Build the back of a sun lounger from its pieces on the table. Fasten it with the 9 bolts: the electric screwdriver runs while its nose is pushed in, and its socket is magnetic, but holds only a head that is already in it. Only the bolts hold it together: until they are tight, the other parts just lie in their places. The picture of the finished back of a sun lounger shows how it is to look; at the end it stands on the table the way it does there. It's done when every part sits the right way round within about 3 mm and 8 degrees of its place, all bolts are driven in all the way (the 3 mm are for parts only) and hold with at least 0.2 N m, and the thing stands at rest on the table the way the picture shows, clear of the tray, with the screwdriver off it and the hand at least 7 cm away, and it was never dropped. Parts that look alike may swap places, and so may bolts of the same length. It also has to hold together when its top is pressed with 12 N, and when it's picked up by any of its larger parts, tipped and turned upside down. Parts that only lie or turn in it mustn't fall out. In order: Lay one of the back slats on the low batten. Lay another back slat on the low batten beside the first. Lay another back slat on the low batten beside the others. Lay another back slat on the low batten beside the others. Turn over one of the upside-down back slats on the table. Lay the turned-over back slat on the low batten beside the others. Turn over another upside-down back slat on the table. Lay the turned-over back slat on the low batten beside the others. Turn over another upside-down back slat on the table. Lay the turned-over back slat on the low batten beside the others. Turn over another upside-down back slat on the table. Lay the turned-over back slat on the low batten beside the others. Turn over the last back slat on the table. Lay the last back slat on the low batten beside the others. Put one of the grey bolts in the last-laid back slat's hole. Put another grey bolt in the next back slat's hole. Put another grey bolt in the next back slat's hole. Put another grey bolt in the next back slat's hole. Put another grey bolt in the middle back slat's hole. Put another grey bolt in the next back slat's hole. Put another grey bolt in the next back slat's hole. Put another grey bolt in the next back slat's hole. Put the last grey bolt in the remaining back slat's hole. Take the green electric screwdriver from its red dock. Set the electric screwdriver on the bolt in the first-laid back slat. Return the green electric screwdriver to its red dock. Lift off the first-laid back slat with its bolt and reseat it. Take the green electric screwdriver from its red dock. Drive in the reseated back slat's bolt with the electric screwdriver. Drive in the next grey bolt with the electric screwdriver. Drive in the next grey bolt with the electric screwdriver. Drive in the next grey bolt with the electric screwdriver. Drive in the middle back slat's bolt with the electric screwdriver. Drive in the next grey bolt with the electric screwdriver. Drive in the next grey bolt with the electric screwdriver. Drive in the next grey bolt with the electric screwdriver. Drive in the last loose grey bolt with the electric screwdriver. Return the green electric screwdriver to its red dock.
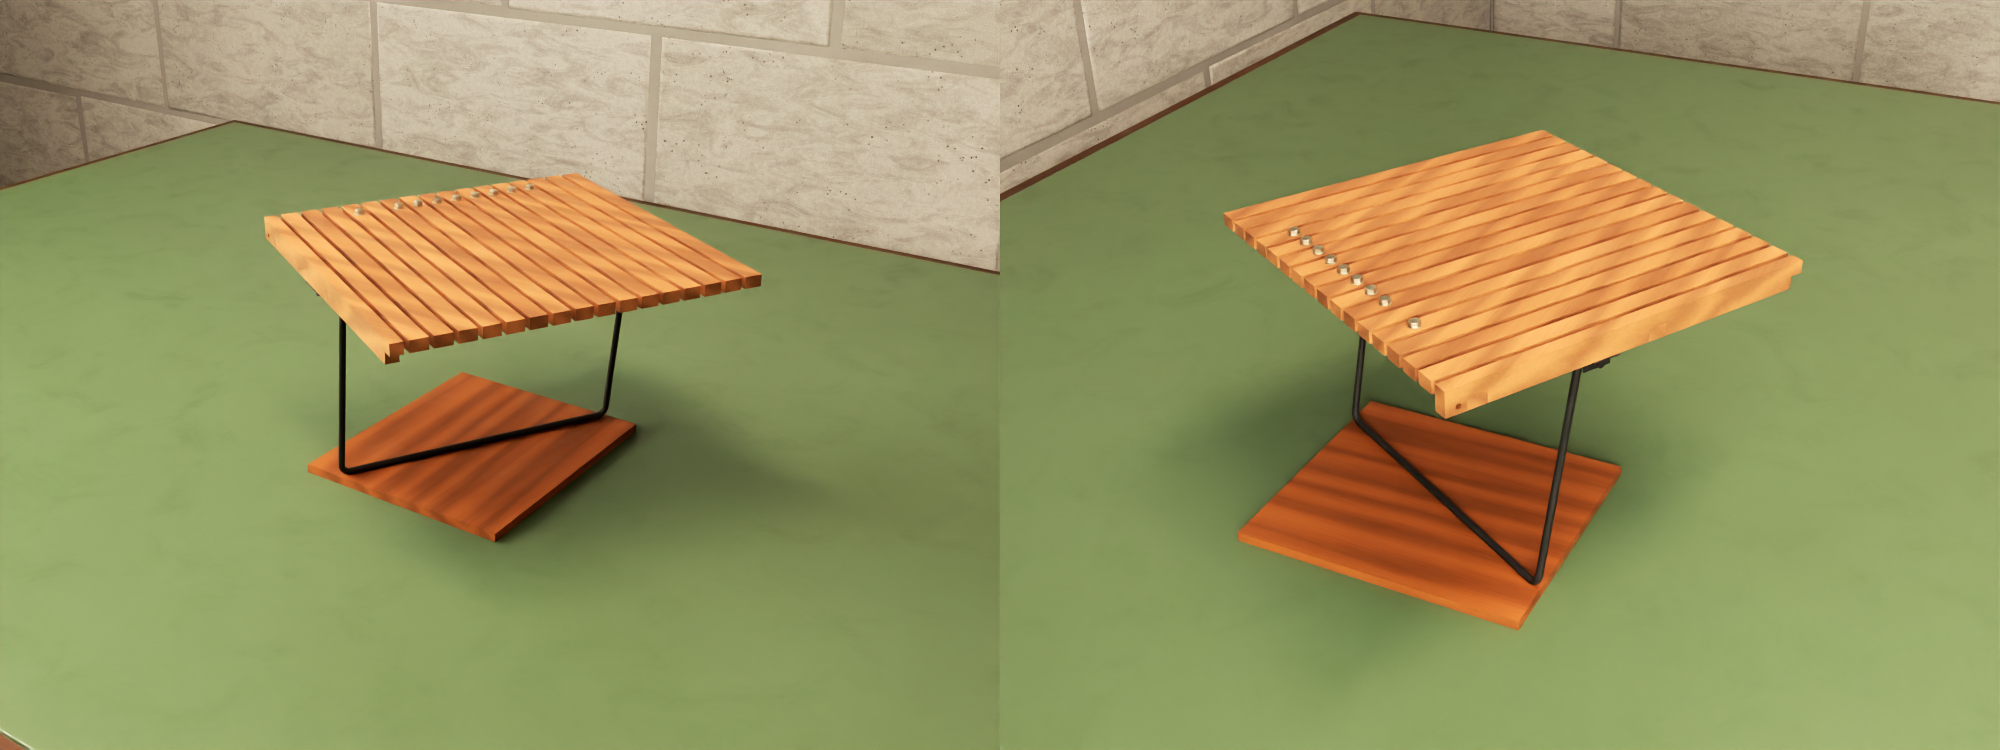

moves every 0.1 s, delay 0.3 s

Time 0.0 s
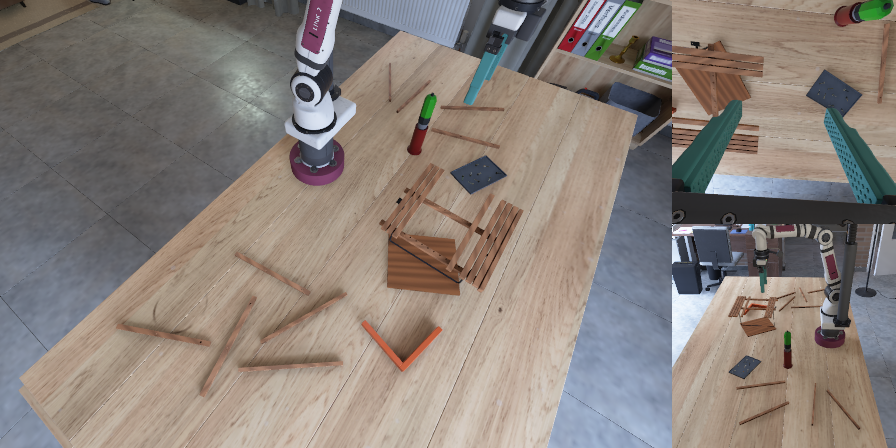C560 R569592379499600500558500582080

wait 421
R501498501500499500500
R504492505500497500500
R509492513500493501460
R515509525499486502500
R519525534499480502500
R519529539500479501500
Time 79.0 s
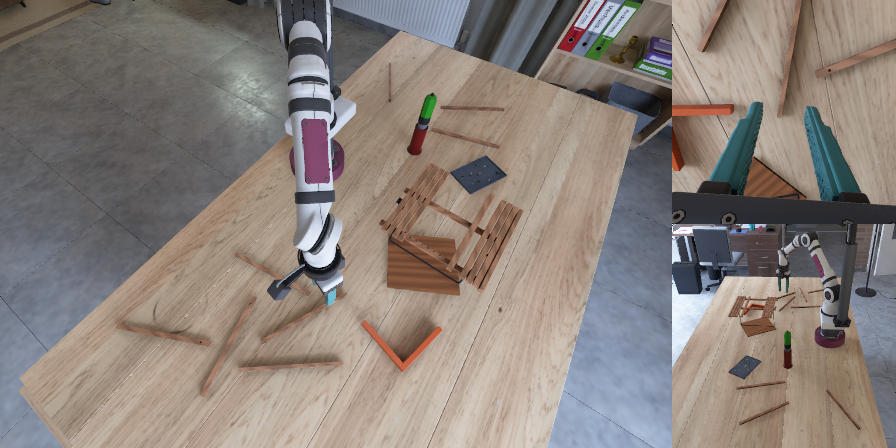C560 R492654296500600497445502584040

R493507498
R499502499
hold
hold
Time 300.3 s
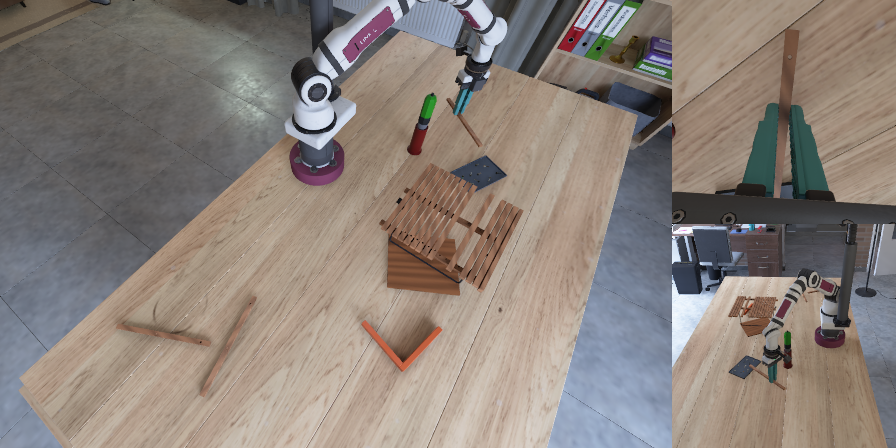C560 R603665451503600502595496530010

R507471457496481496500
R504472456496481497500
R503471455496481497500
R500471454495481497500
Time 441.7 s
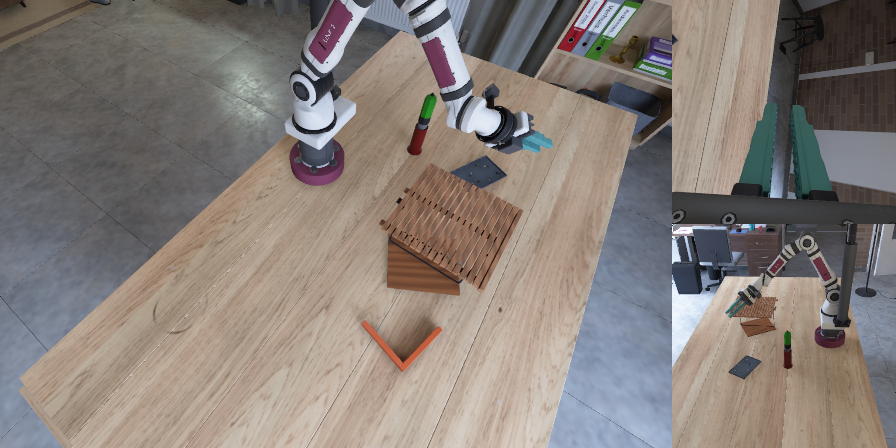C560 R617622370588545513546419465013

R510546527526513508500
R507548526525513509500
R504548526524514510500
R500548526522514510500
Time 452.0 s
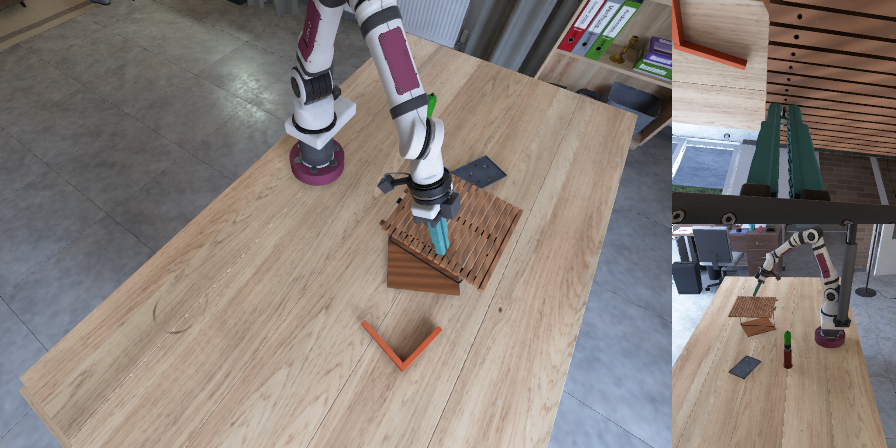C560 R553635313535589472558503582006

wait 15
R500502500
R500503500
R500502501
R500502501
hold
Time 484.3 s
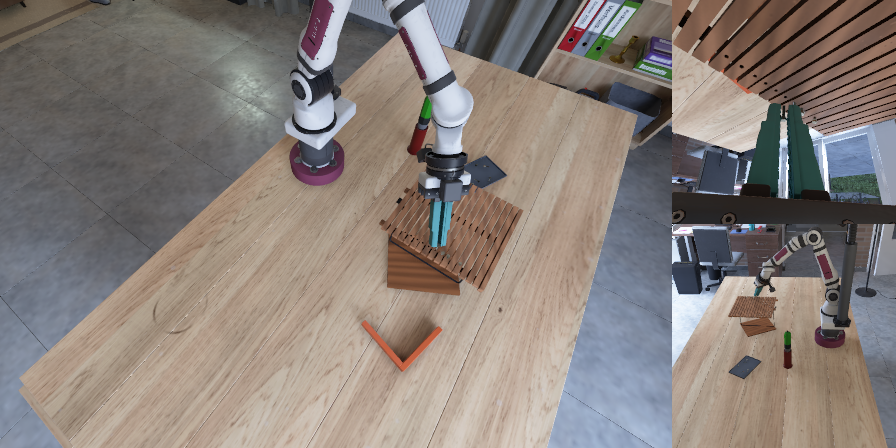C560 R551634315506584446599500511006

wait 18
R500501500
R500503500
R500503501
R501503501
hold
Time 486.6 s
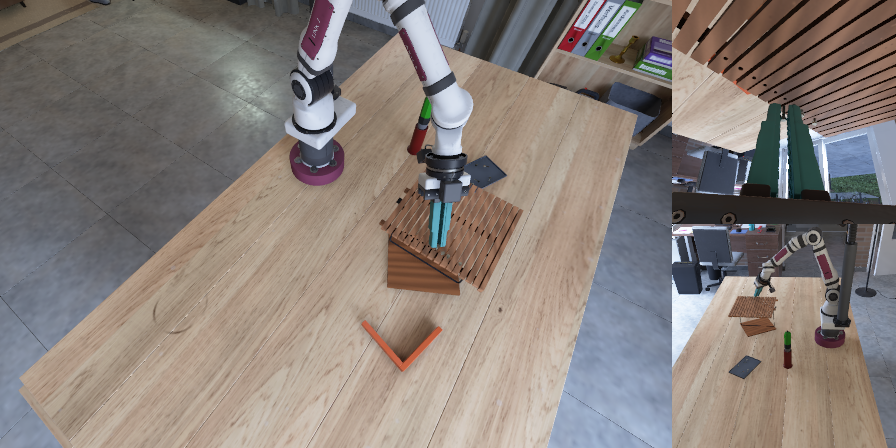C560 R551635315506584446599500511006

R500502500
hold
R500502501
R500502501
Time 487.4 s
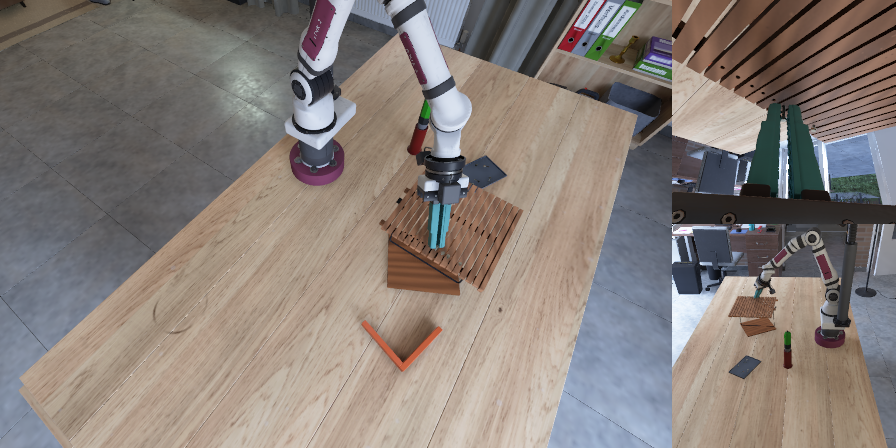C560 R551637316506584446599500511006

hold
hold
hold
hold
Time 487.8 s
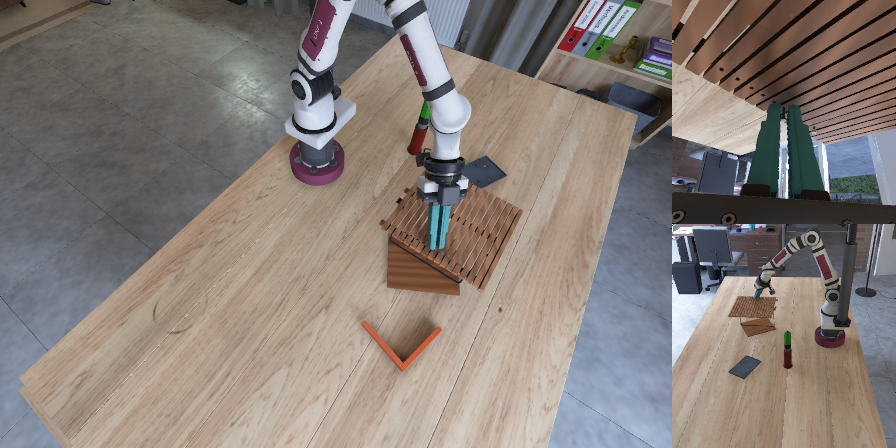C560 R551637316506584446599500511006

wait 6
R500500500500500500514
R500500500500500500507
hold
hold
hold
hold
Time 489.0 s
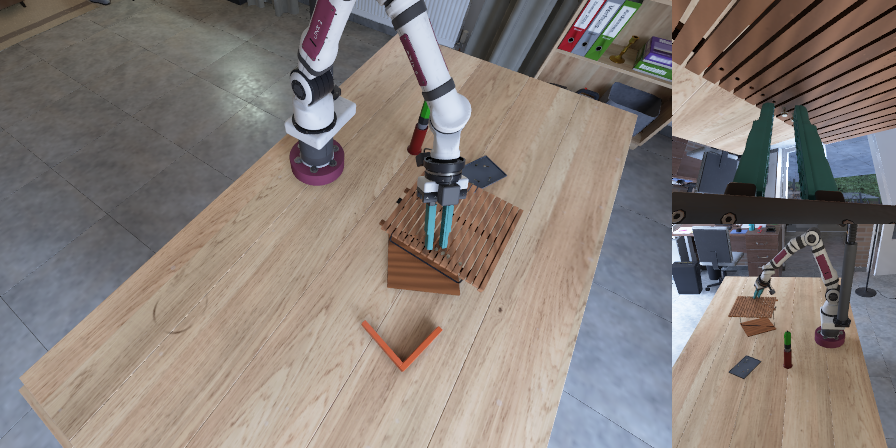C560 R551637316506584446599500511020

hold
hold
hold
hold
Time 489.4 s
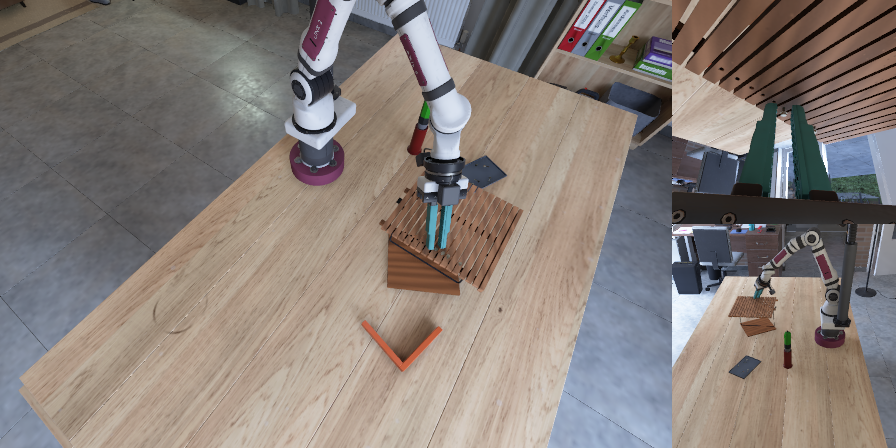C560 R551637316506584446599500511013

hold
hold
hold
hold
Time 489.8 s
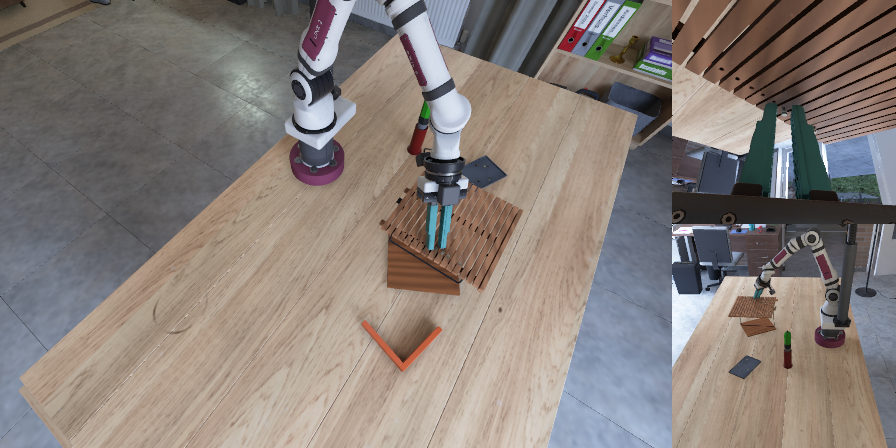C560 R551637316506584446599500511013

hold
hold
hold
hold
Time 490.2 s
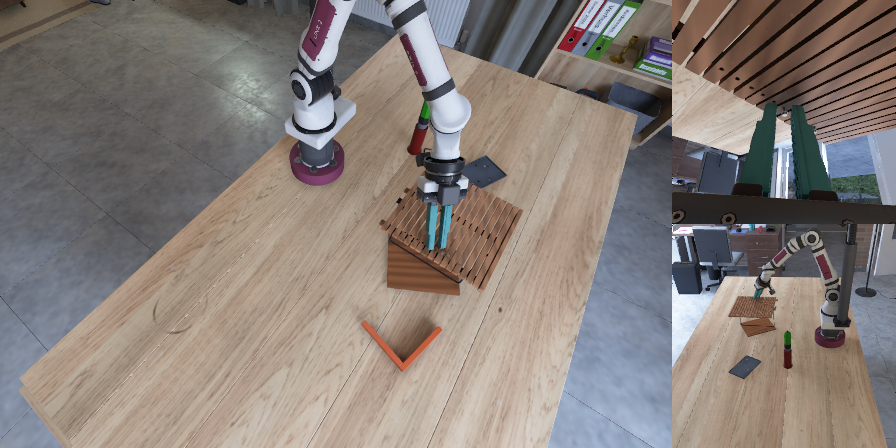C560 R551637316506584446599500511013

hold
hold
hold
hold
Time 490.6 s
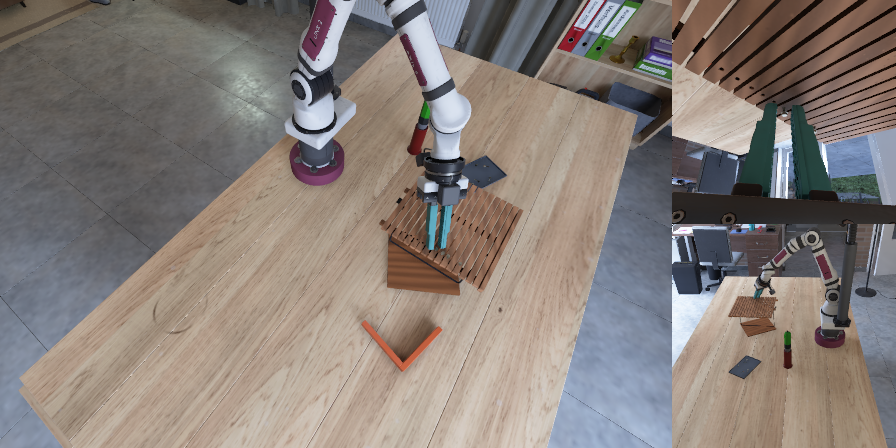C560 R551637316506584446599500511013

hold
hold
hold
hold
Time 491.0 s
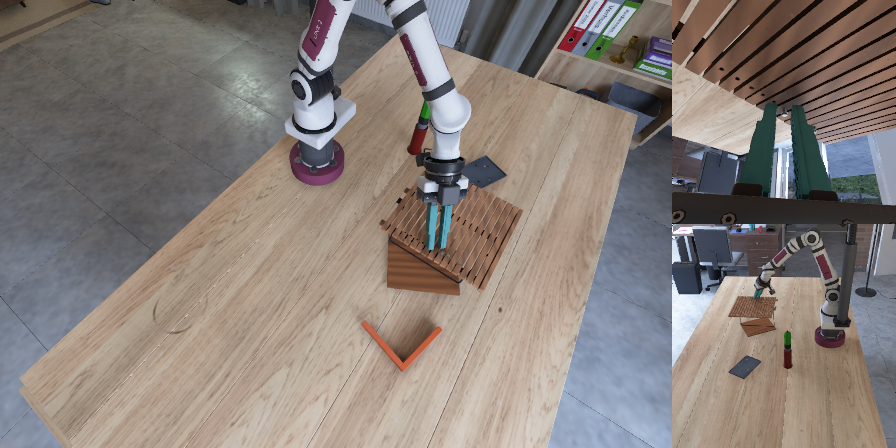C560 R551637316506584446599500511013

hold
hold
hold
hold
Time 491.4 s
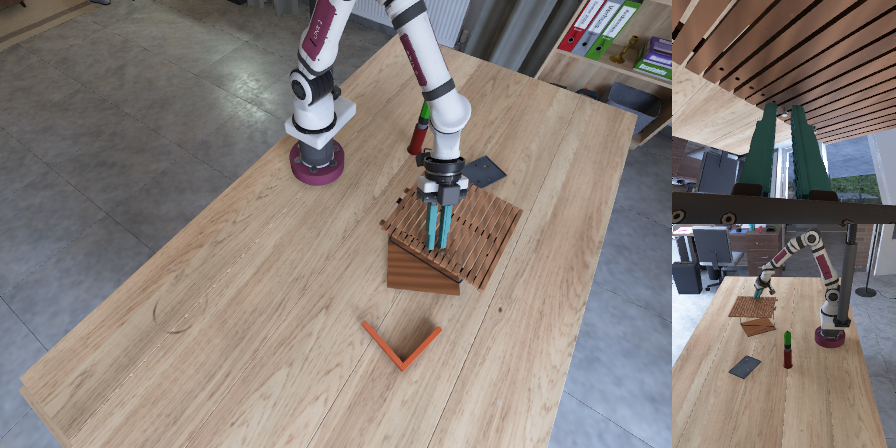C560 R551637316506584446599500511013

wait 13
R501497502
R503487506500502498500
R509478510501506495500
R525477513502513488500
R540480515504519482500
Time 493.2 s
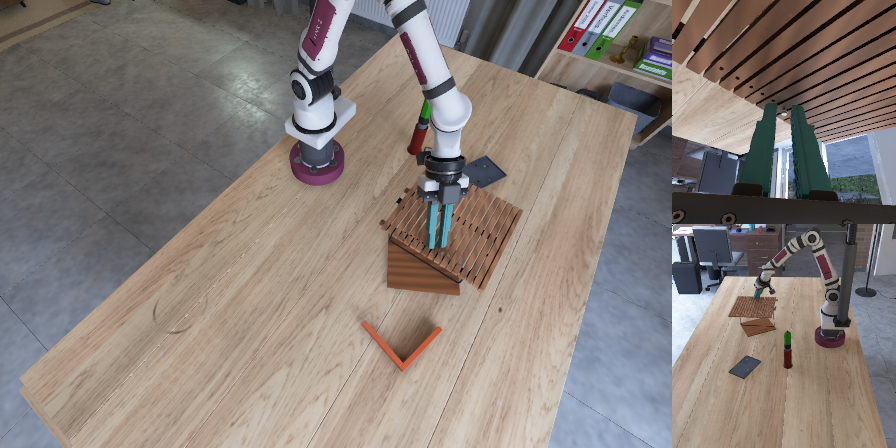C560 R552636316507584446599499511013

R545483519506521479500
R546484523507521479500
R545486527508521480500
R544488531510520481500
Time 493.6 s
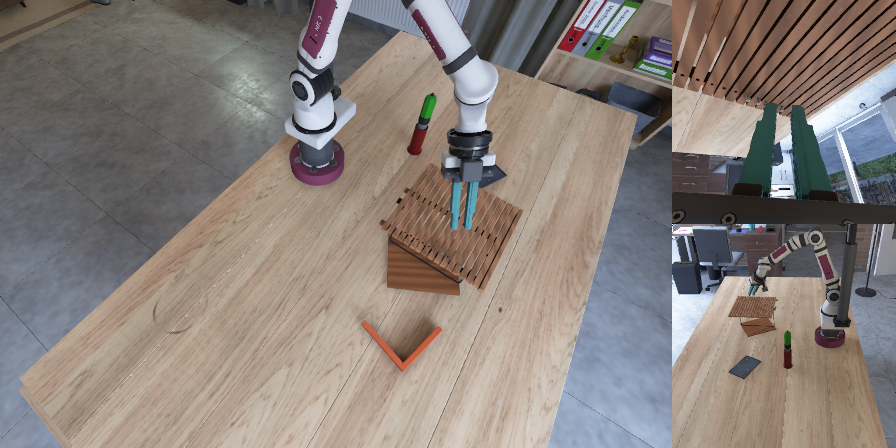C560 R561627322510584446598483492013

R542493534512519482500
R541499536513518484500
R539506537513517487500
R536513537514517490500
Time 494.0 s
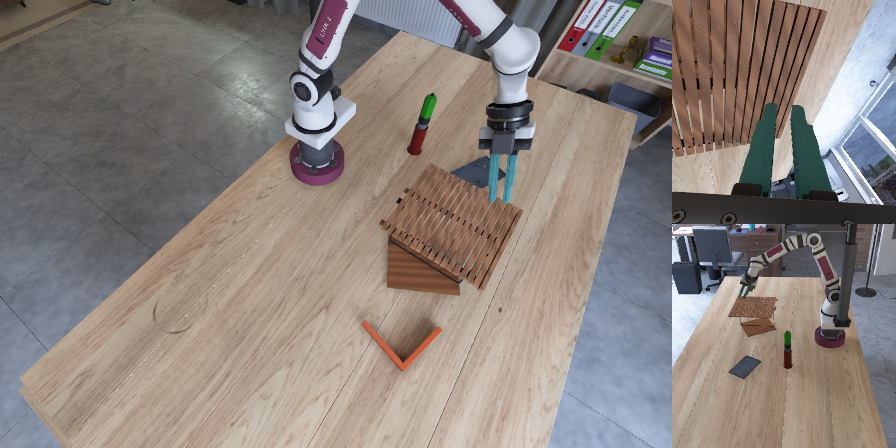C560 R583621335520586453579457455013

R534519538514516493500
R532523539513515495500
R528528539513514497500
R524532538513513498500
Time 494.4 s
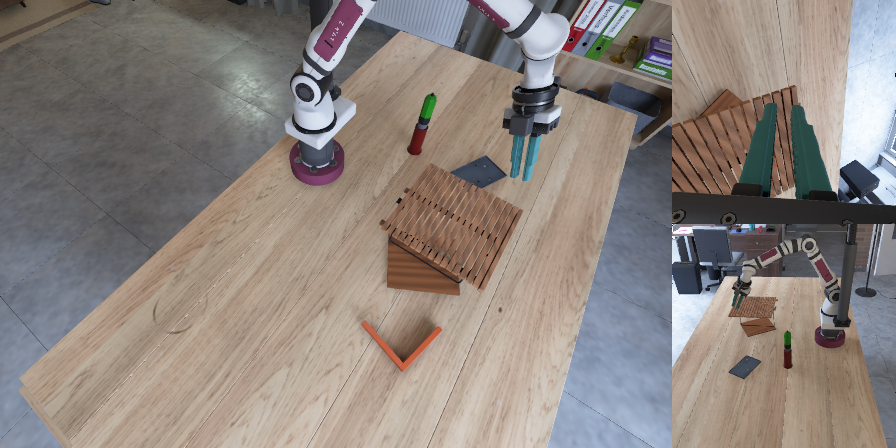C560 R599624351523590464555458428013

R521534536512512500500
R519535536511512501500
R516535537510513502500
R513536539510513502500
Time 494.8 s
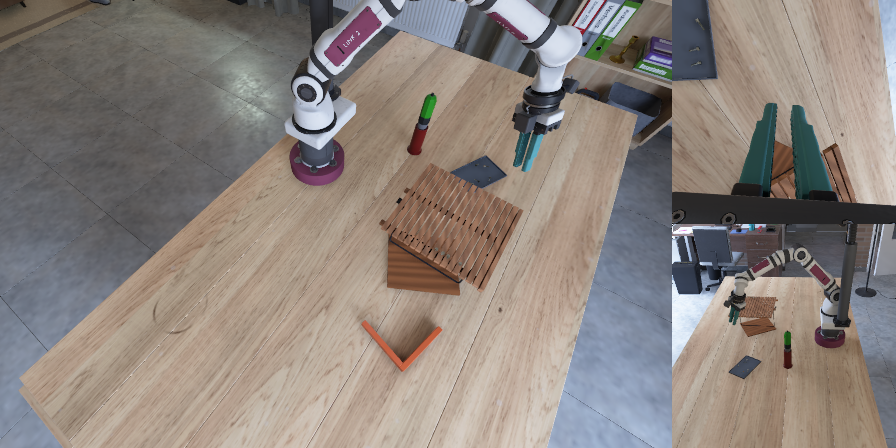C560 R611637368519595476537471412013

R511537540509513503500
R508537540509512504500
R504537540508512504500
R502536539508512504500
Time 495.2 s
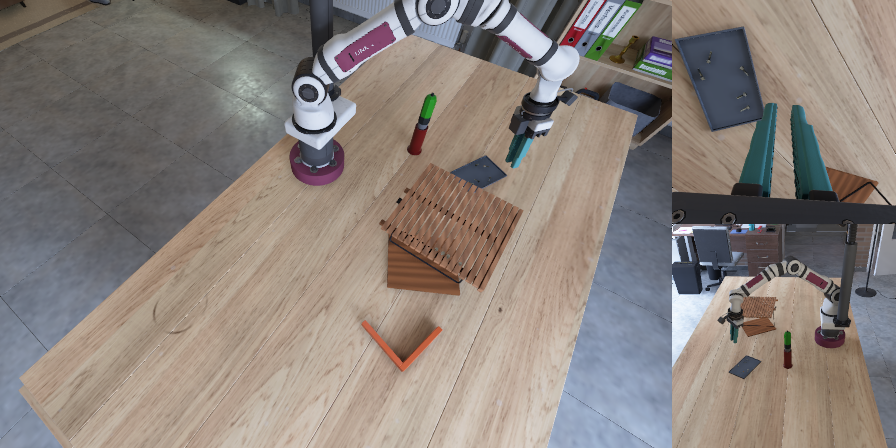C560 R617652385511599488519486403013

R500533535507511504500
R499528526505508503500
R499519513
R500510505501501500500
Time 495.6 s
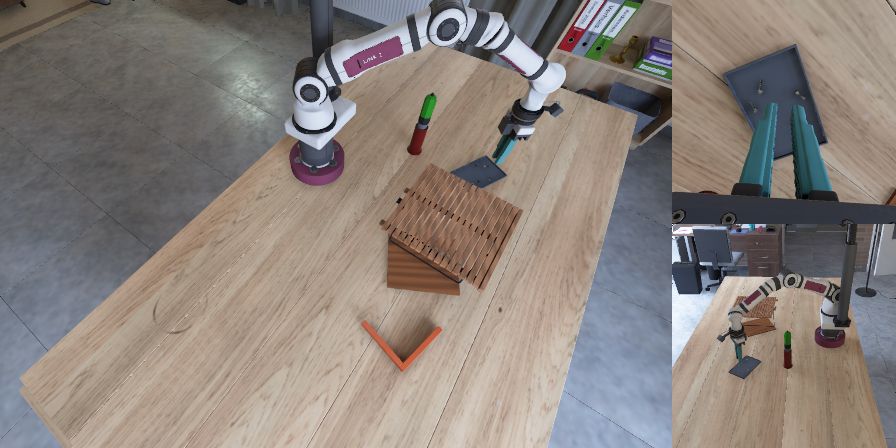C560 R619667402502600497502497400013

R500504501
hold
hold
hold
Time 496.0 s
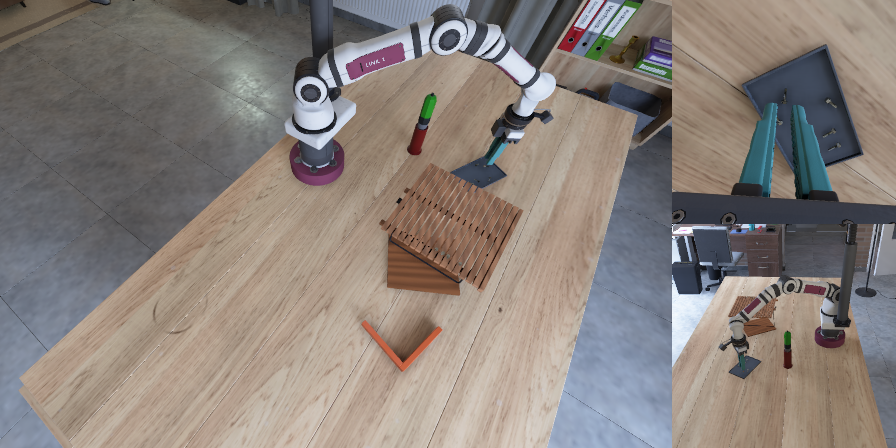C560 R619674407500600500496500400013

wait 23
R500502500
R500509500500501500500
R500515501500502500500
R501513501
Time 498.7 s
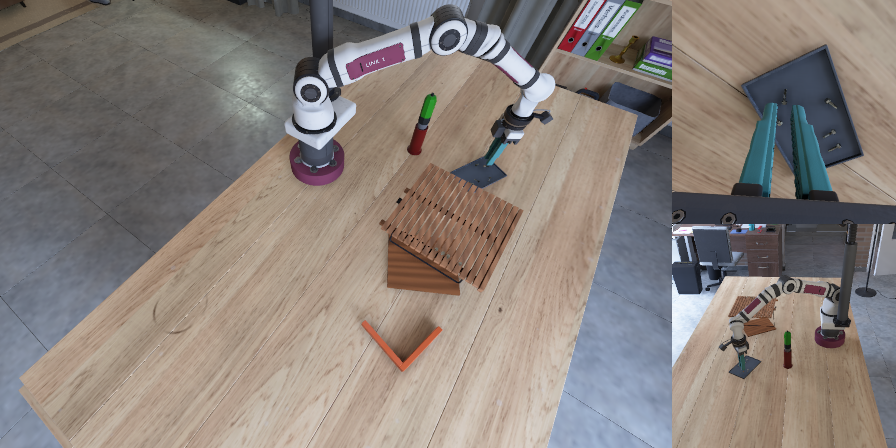C560 R619674407500600500497500400013

R501509500
R500506500
R500503500
hold
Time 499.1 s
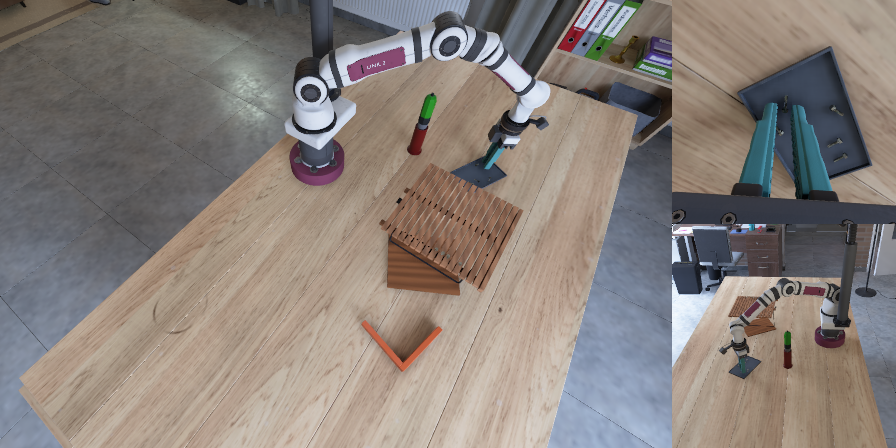C560 R619679407500600500495500400013

R500501500
hold
hold
R500500499500500500487
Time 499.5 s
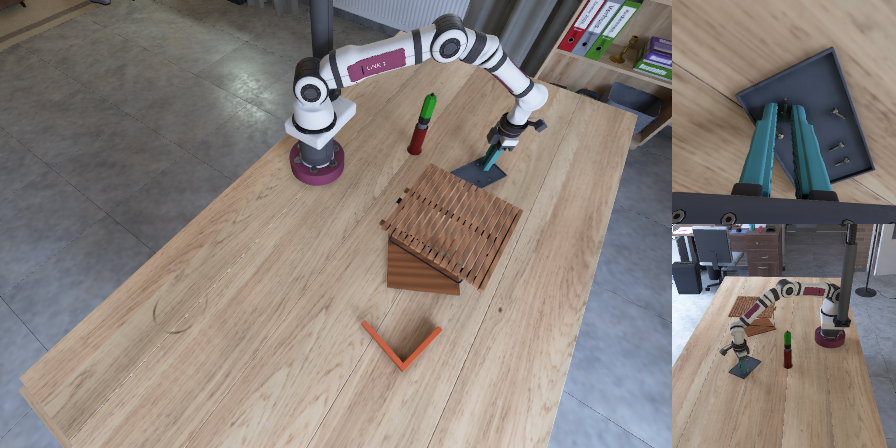C560 R619681407500600500495500400013

hold
R500500500
hold
hold
hold
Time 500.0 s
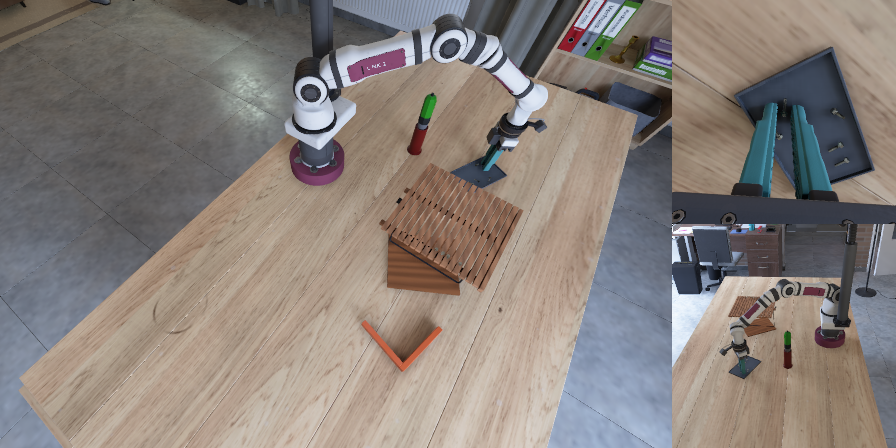C560 R619681407500600500495500400007

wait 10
R500499500
R501494499500496500500
R503488497500490500500
R505490494500480500500
R507496492500470500500
R508500490500465500500
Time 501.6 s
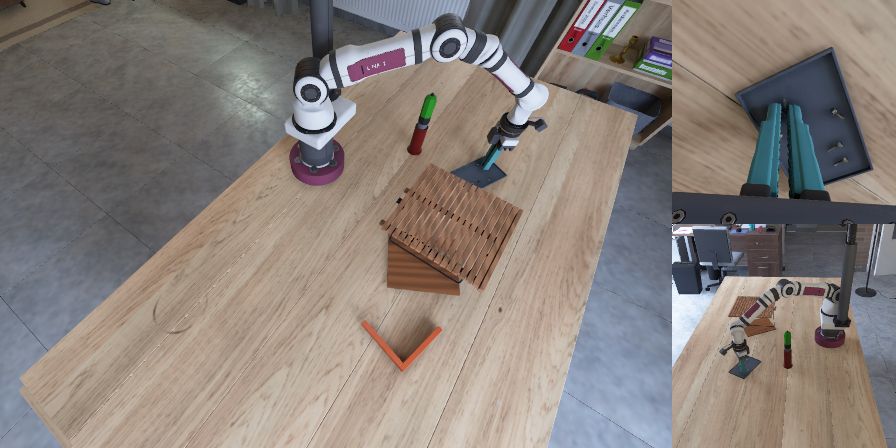C560 R619680407501600500497500400006

R508500489500463500500
R507502491500468500500
R506505494500475500500
R503507496500485500500
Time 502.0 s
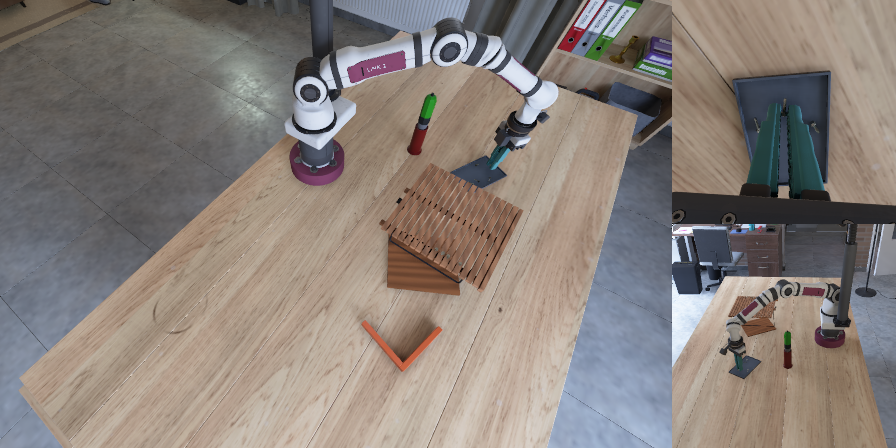C560 R621677404500600501531501405006

R501508499
R500506500
R500504500
hold
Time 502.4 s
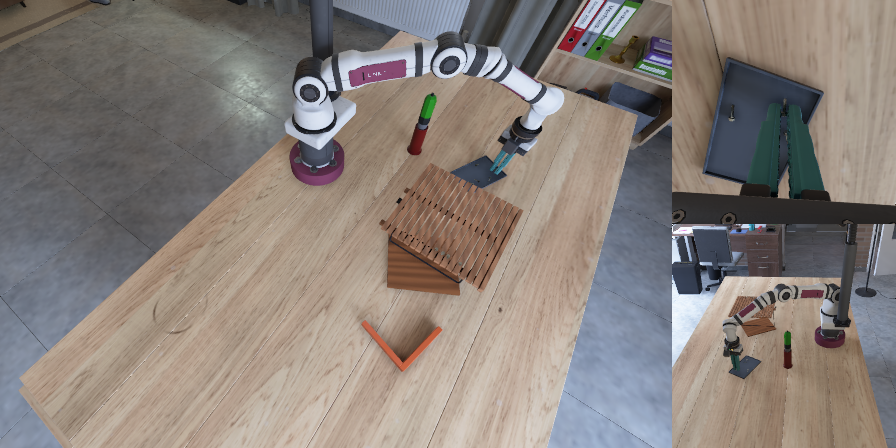C560 R624679401499600501569501428006

R500501500500500500515
R500501500500500500507
hold
R500501500
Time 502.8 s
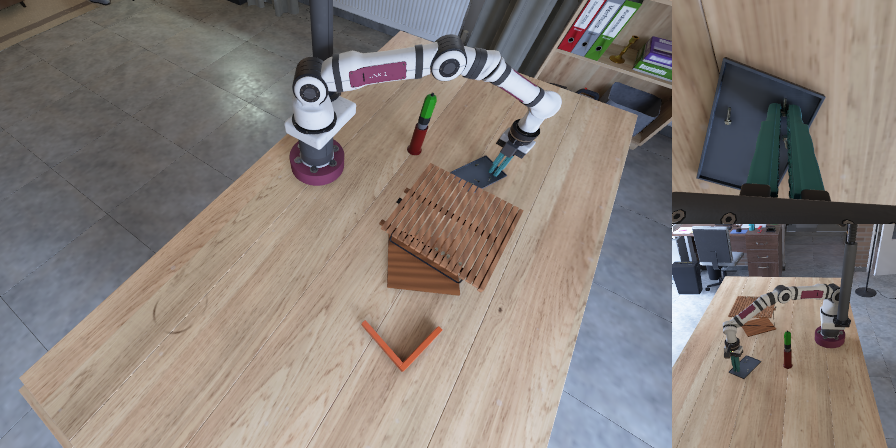C560 R624681401499600501570501428006

hold
hold
R500500500
R500494500503500497500
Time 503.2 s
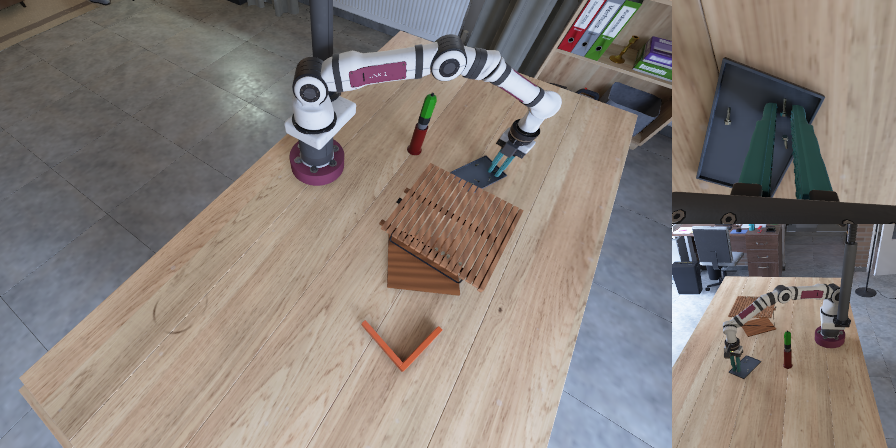C560 R624681401500600501570501428013

R499487499506500493500
R499487499512499489500
R498492500517499484500
R497494499518500482500
R498495498516500484500
